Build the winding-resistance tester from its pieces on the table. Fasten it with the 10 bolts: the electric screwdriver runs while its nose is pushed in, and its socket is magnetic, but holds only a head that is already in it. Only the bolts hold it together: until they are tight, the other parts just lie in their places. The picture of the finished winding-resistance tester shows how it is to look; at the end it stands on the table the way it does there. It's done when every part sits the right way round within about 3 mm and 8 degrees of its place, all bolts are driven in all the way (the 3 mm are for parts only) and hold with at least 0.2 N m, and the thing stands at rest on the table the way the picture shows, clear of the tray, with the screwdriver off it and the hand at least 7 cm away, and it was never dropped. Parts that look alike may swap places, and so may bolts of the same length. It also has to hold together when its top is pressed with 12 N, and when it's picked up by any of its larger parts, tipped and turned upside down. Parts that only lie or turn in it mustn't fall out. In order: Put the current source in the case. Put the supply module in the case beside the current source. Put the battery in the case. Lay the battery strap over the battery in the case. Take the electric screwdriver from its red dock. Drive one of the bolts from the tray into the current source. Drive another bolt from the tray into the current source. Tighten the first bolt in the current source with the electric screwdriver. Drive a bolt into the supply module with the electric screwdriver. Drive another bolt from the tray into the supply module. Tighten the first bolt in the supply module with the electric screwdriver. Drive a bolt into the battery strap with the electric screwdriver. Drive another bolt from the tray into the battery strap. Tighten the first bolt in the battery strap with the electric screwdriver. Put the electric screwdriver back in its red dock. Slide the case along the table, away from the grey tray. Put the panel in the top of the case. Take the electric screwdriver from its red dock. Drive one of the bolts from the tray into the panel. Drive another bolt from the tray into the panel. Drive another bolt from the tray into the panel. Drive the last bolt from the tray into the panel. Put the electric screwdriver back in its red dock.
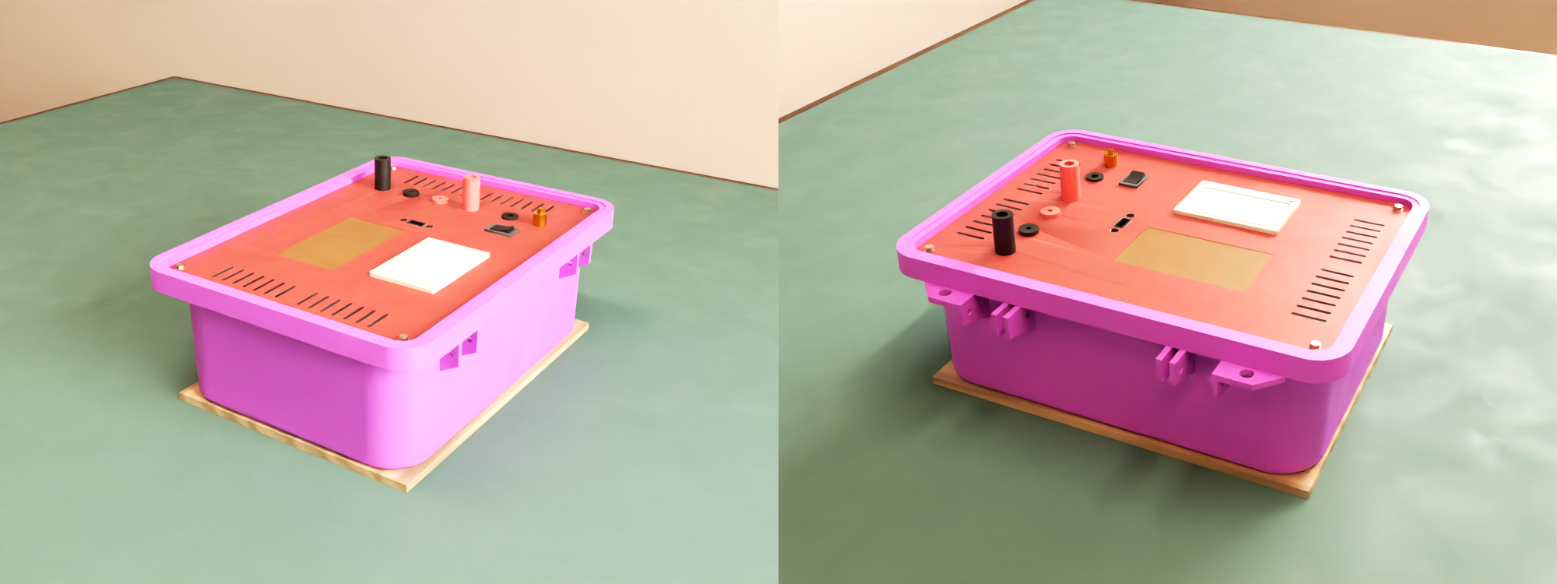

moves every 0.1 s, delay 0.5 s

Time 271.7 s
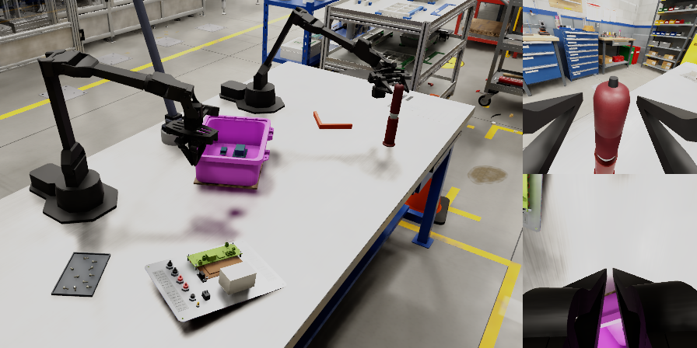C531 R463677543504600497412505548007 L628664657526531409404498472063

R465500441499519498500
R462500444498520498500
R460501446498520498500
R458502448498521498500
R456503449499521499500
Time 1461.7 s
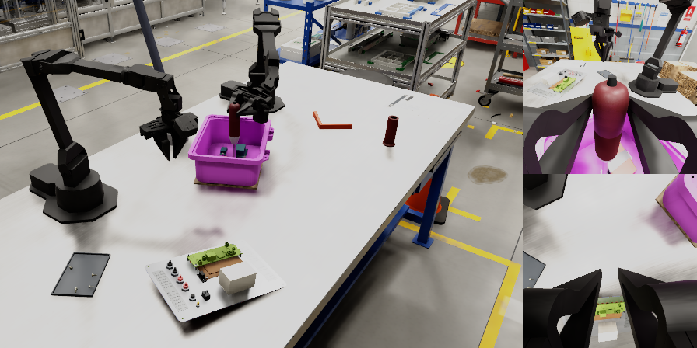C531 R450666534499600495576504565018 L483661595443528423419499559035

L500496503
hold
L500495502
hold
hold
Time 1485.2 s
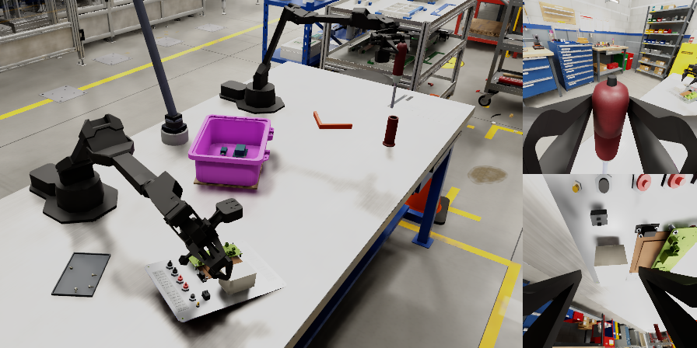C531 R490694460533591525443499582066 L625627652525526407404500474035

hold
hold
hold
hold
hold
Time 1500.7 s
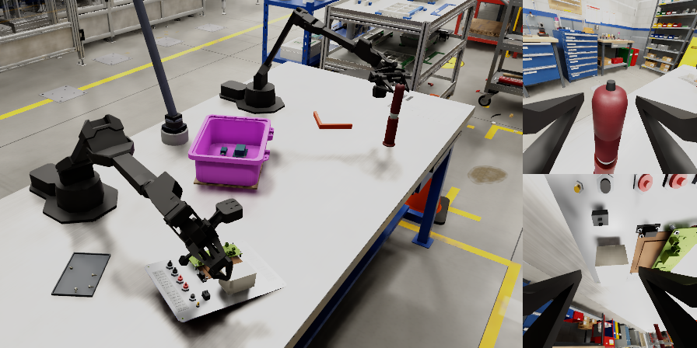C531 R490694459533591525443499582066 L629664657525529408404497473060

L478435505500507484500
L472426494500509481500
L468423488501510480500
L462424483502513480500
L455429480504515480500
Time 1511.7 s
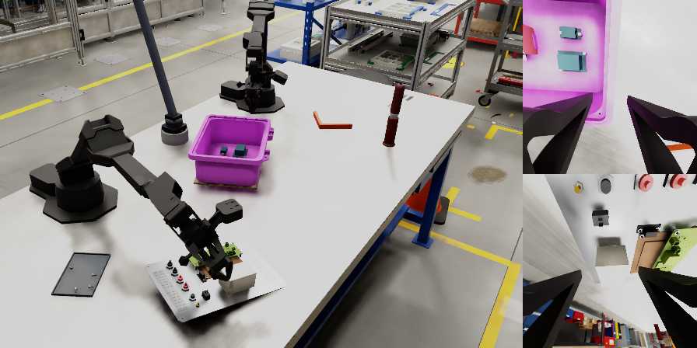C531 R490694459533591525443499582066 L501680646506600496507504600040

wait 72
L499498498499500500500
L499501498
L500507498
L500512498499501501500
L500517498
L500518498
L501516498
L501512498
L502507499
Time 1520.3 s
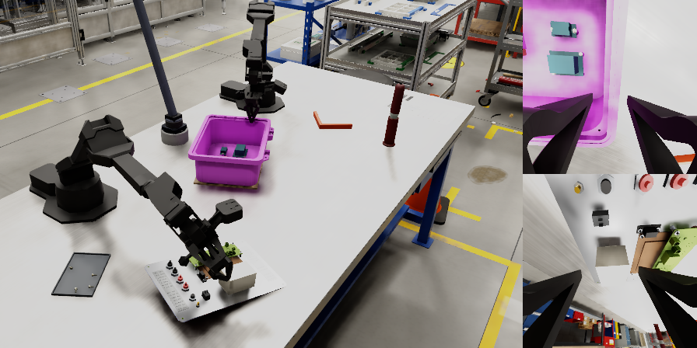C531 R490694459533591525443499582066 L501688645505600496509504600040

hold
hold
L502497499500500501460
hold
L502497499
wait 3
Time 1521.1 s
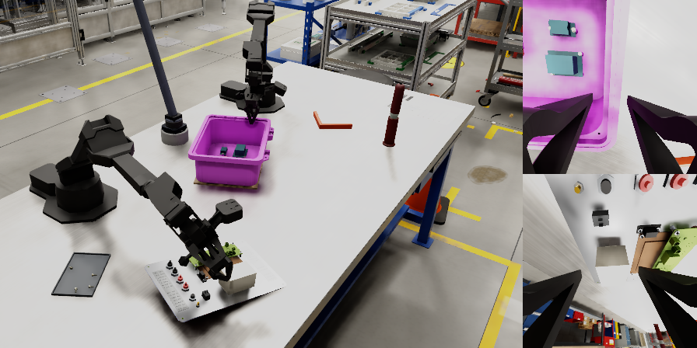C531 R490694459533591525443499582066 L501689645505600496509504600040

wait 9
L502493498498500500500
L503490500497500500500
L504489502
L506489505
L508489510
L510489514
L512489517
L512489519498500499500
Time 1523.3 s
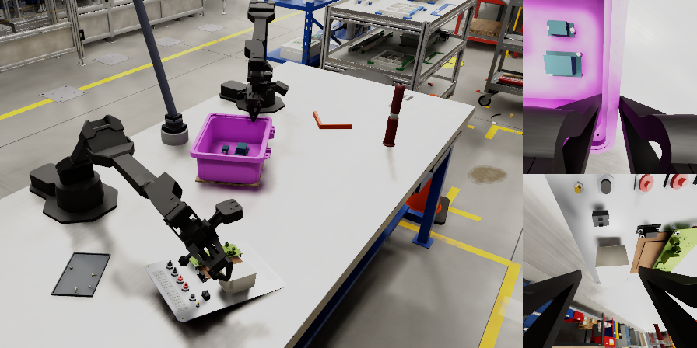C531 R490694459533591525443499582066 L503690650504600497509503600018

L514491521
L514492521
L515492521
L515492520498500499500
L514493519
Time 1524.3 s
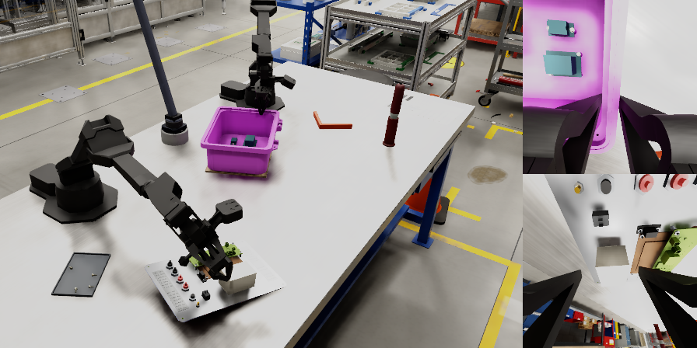C531 R490694459533591525443499582066 L510690665505600497510502599018

L506494504499499499500
hold
hold
hold
hold
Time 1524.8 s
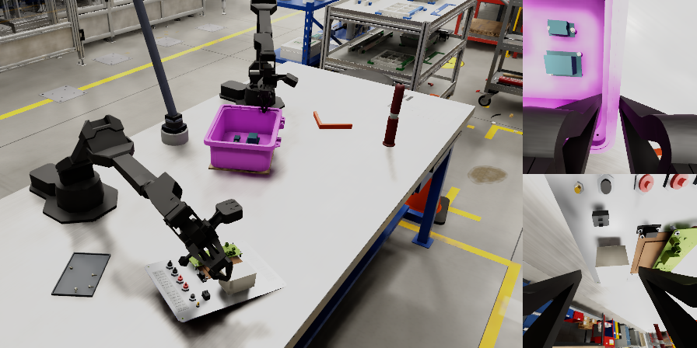C531 R490694459533591525443499582066 L512690669505600497510503599018

hold
hold
L506495502499499499520
L504495500
L501496499
L499496497
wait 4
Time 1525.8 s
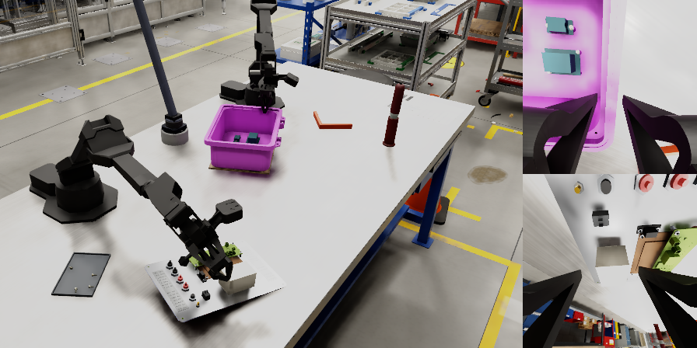C531 R490694459533591525443499582066 L513690670505600497510502599034

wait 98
L499496497
hold
hold
hold
hold
hold
hold
hold
hold
hold
hold
hold
hold
L499495497
R504489501498499497500 L500489496497500500500
R506492504 L502480494496500499500
R508500507 L502470493
R510507511499498498500 L503461492
R513512513 L502462493
R514515513 L502467495
R514518512 L502475496
R513516511
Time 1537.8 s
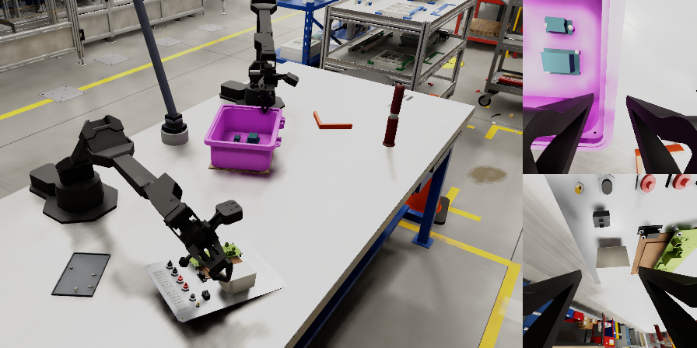C531 R490695459534591524443499582066 L513689670506600498509502600038

R511511508
R509506506
hold
R505497503
hold
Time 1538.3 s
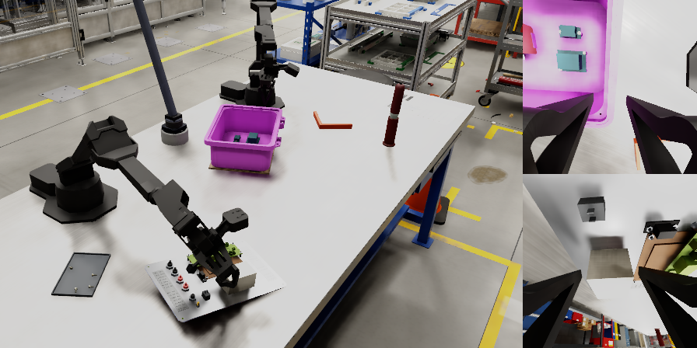C531 R494703463534591525442499581066 L513680669506600497510502600038

hold
hold
hold
hold
hold
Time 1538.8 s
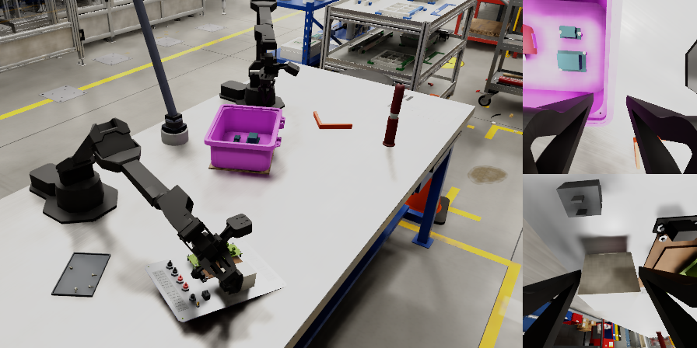C531 R495707464534591525442499581066 L513680670506600497510502600038

R504493502500499498460
R504493502499499498460
R504493502499499498460
R504492502499499498460
R503492502499499498490
R503492502499499498490
R503492502499499498490
hold
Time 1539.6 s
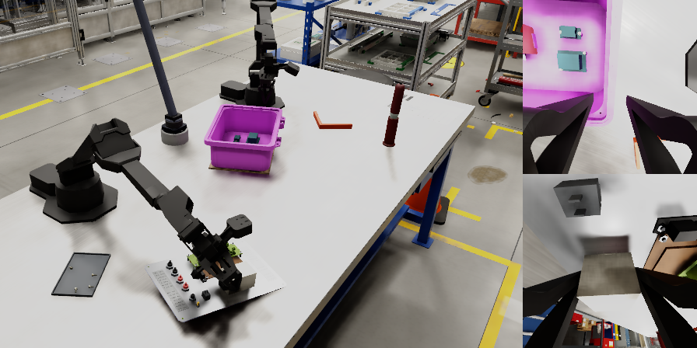C531 R496708464534591525442499581050 L513680670506600497510502600038

hold
R503492502499499499500
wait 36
L501490496
hold
hold
hold
hold
hold
hold
hold
hold
L501490496
hold
hold
hold
hold
hold
hold
hold
hold
R503491502
R504482501498499497500
R505471500497500495500
R503466498
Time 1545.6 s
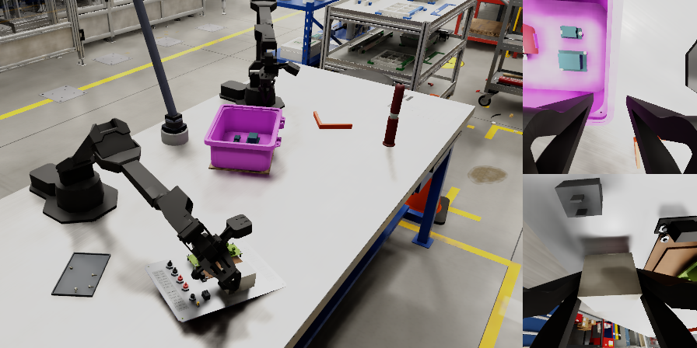C531 R496708464534591525442500581048 L513679669506600497509503600038

R501463497497501494500
R499460498
R497456500
R495452501
R492449504
R488447506497500493500
R485446509
R482446510
R481447512
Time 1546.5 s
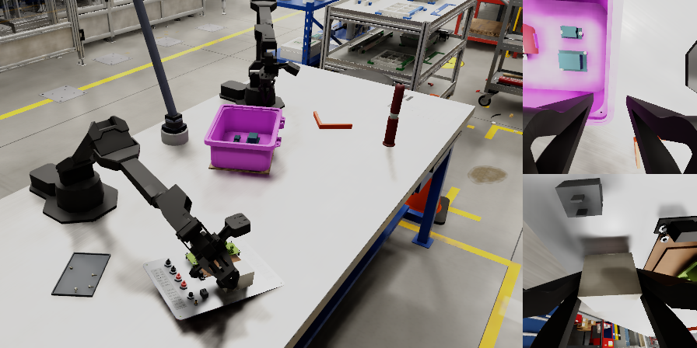C531 R494707465533591525442499581048 L513679669506600497509503600038

R482449512
R484452511
R488456508
R492461505
R496465502
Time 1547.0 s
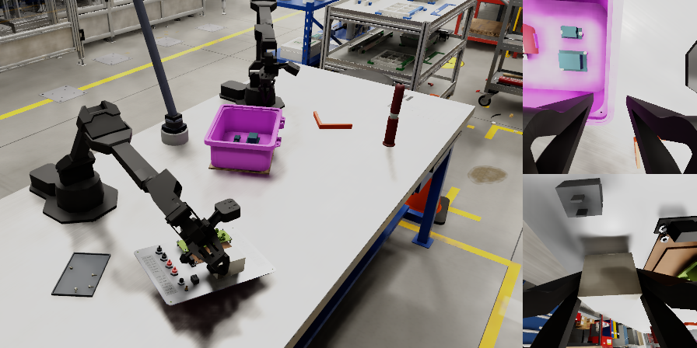C531 R488700470534590526441499581048 L513679669506600497509503600038

R499469500497501495500
hold
hold
hold
hold
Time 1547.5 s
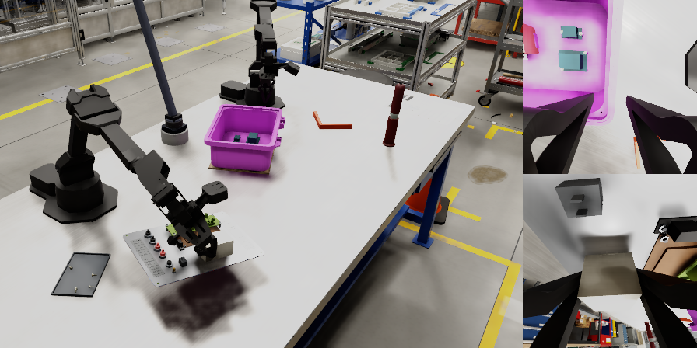C531 R481692475534590526441499581048 L513679669506600497509503600038

hold
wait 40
R504472500498502495500 L501489494496500500492
R506471506500503495500 L500484490493500500500
R509469513502506496500 L498477484489501500500
R511466520505509496500 L496469477484501500500
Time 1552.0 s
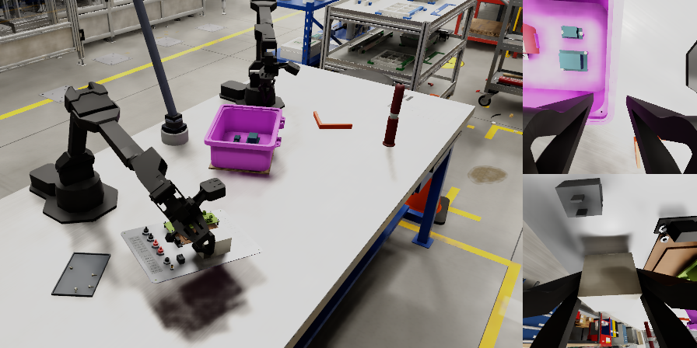C531 R480691475534590526441499581048 L513679669506600497509503600038

R514462529508512497500 L494460471479502501500
R516458536511516497500 L492452465475502502500
R517455543515519498500 L491443460471502502500
R518453549517521500500 L490435456468502503500
R517452554520522501500 L489430454466502503500
R517450556521523502500 L489426454466502503500
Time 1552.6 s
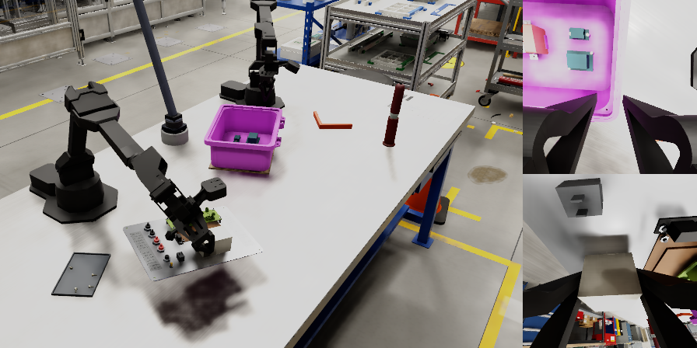C531 R481691477535590527446495584048 L513676667506599491509508599030

R516450558522522503500 L489426455467502503500
R515450557522522505500 L489427455468502503500
R513451557523520506500 L490426455469502504500
R511451558523520507500 L490425455470502504500
R509451558524519508500 L491425455471502504500
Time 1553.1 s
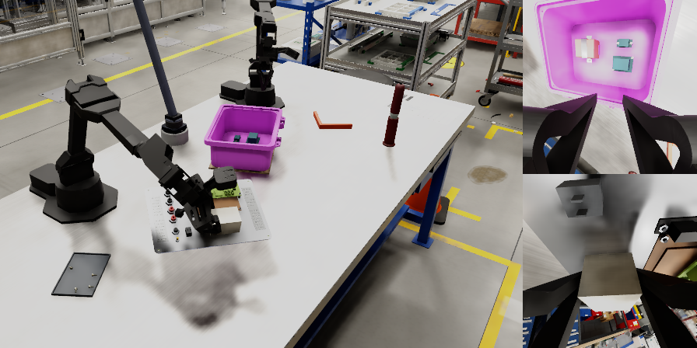C531 R486684492538585537471473592048 L510660653501592460509540591030

R508450559524518509500 L491424457472502504500
R508449559524517510500 L491426460473502504500
R507449560524515511500 L490430463474502504500
R505450561524514512500 L490437467477501504500
R502451562524513513500 L490444472480501503500
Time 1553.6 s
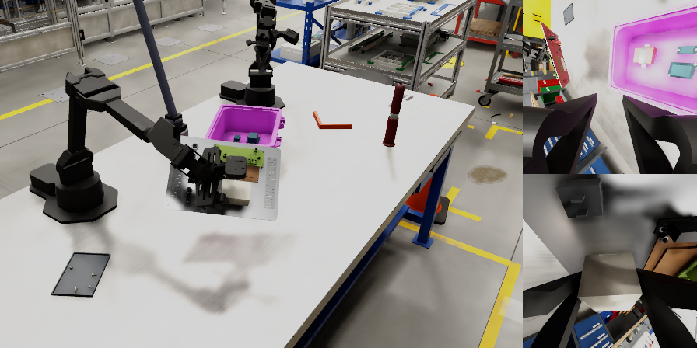C531 R491675512540576550506443582048 L506637636495570429507571570030

R500451561524512514500 L492452479483501503500
R498450560524511515500 L493460485486501502500
R496447559523510516500 L495468491
R496444558522509516500
R495442558522507516500 L496481499
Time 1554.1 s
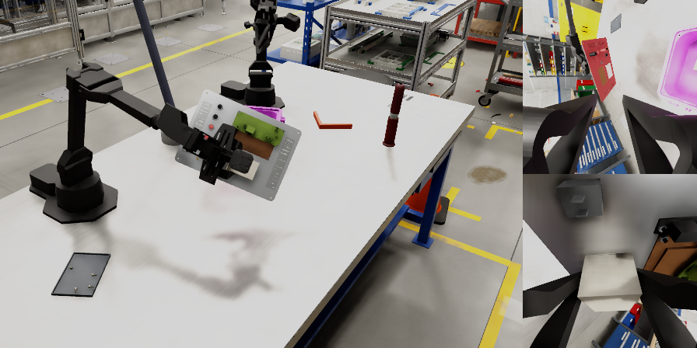C531 R495666532539566564539425554048 L503614621491545411502589545030

R493442558521506517500
R491441557521505518500
R489440557520503519500
R489444556520502520500
R490450556519501522500
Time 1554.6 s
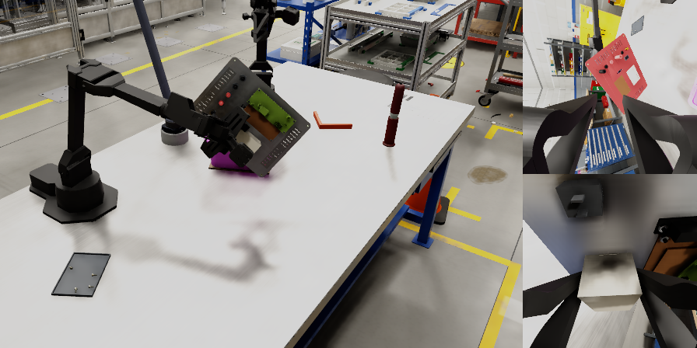C531 R496657553534555577568430520048 L501604614489533406500594533030

R491456554519501522500
R491459552517500521500
R492464549515500518500
R493466546513499515500
R494469543511499510500
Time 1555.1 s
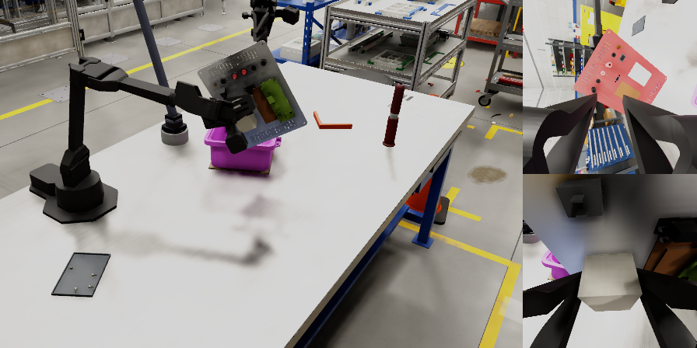C531 R494647573524543587590457497048 L501603614489532406500595532030

R496473539509499506500
R497477534507499502500
R499480528
R500481522
R501480517
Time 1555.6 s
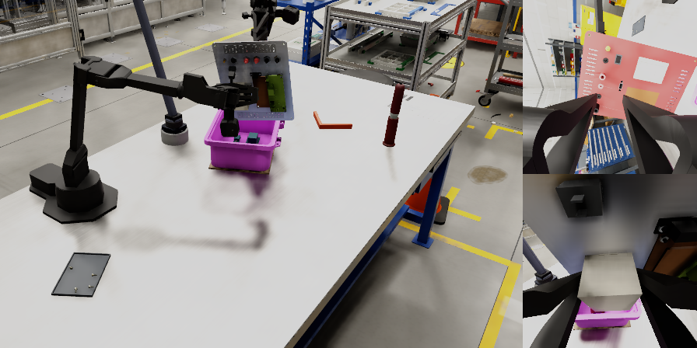C531 R491639592513531594599492489048 L501603614489532406500595532030

R501479512
hold
hold
R499476504
hold
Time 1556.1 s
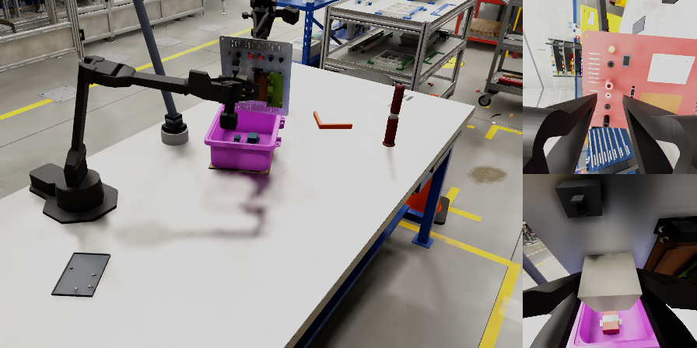C531 R491639604509527596599503490048 L501603614489532406500595532030

hold
hold
hold
hold
hold
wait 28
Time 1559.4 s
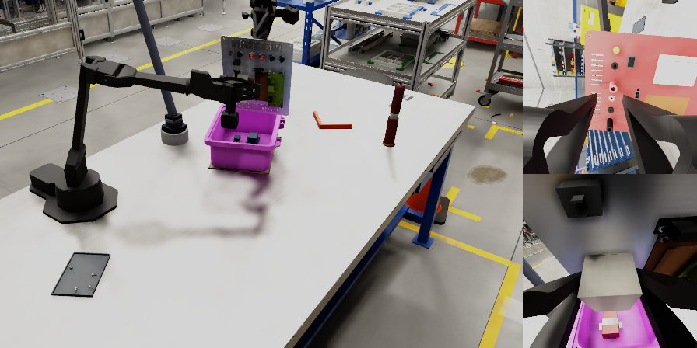C531 R492640606509527596599503490048 L501603614489532406500595532030

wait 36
L498488501
R497476502 L497489498497500501500
R496475502 L497491494
R495475501 L496493487497500502500
L496495481497500503500
L495497476497500503500
R496475501504501494500 L495499474497500503500
L494497475
L494495477
R495473501504500494500 L495492482
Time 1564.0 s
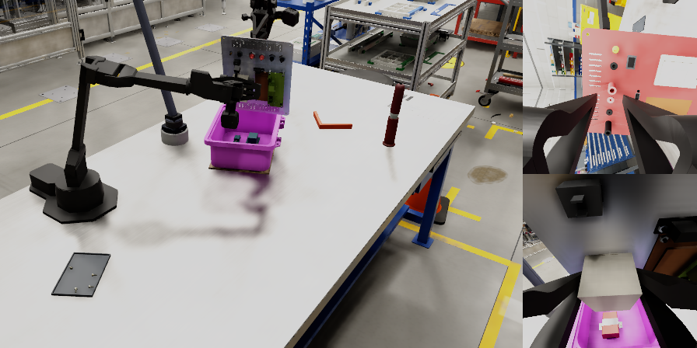C531 R492639606509527596599503490048 L501605611489532406499594533030

L495490487
hold
hold
L496484500
hold
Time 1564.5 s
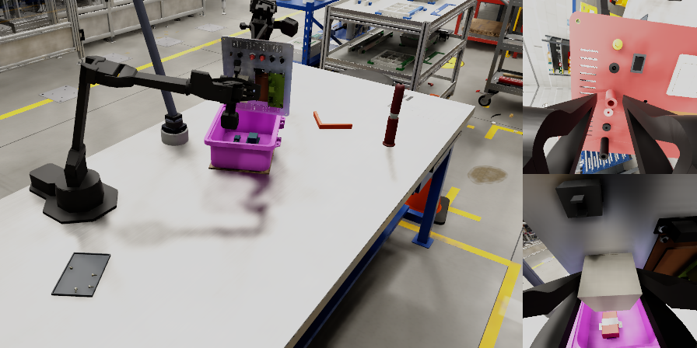C531 R492640606509527596599503489048 L500609601489533406496594534030

hold
hold
hold
hold
hold
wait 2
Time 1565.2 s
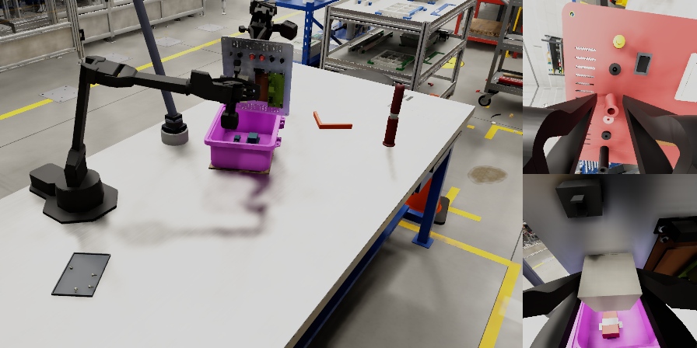C531 R492640606509527596599503489048 L499610598489533406496594534030

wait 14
L497486500
L497488498
L497489496
hold
L497486498
hold
hold
hold
hold
hold
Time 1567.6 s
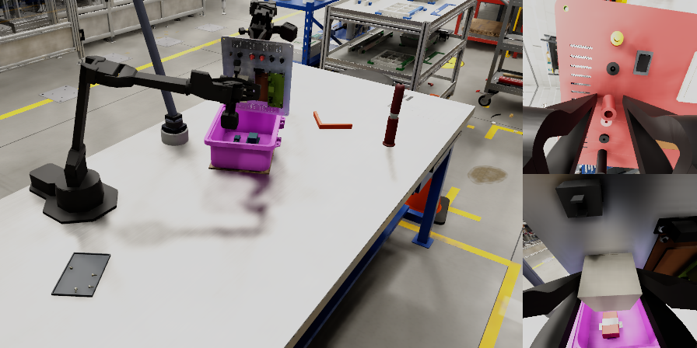C531 R492640606509527596599503489048 L499612597489533406496594534030

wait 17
L497484501496501500470
hold
hold
L497484502
hold
hold
hold
hold
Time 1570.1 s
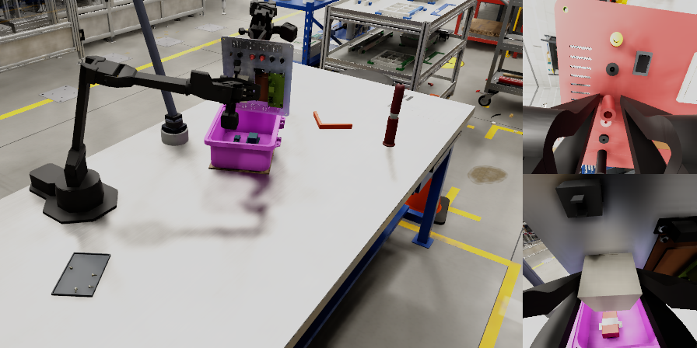C531 R492640606510527596599503489048 L499612597488533406496594534019

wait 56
R496475503503500494518 L498484503496500500500
R497480502502500495500 L498478505495500500500
R497484501501500496500 L498474506493500500500
R497486500 L498471507
hold
hold
hold
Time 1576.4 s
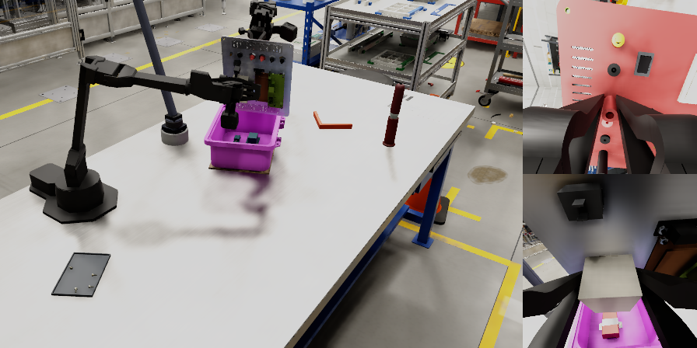C531 R492639606510526596599503489055 L499612596488533406496594534014

hold
hold
hold
hold
hold
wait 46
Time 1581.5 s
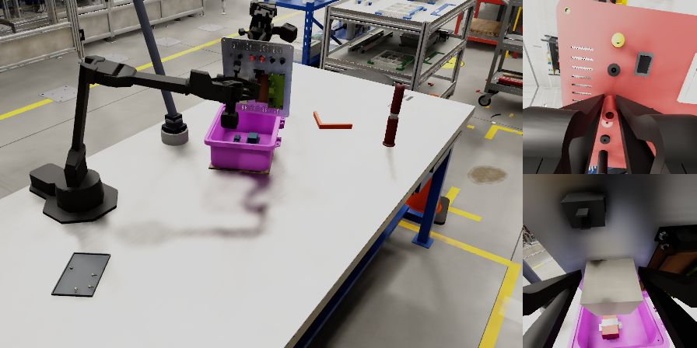C531 R492639606510527596599503489066 L499612596489533406496594534014

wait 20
R497485499 L497471509494500500500
R496481496501500495500 L495474511495500500500
R496478492 L493478514498500499500
R496477487501501495500 L489483517500501499500
R496476480 L487488520503501499500
R496474473 L486492524506501498500
R496474466 L485495528509501498500
R496475459500501494500 L484500533512501498500
R495477452499501493500 L484505536515501498500
R493483447497502492500 L484510538517500499500
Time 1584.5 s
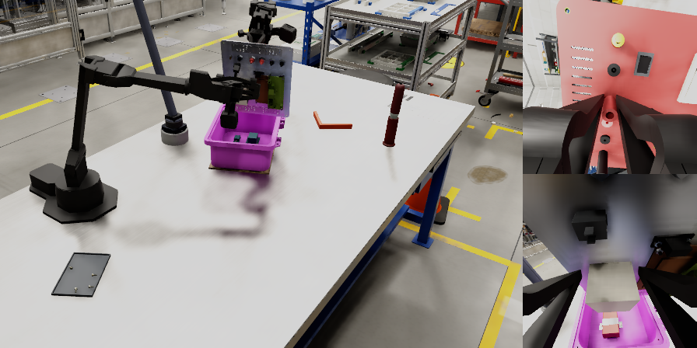C531 R491639605509527596599503490066 L498615597489537408497593537014

R491488443495503490500 L485515537518500499500
R489493441492505488500 L486521534518500499500
R487500440489505486460 L487523530516500499500
R485507439486506483460 L489519527514500499500
R483513439483506481460 L490514523511500500500
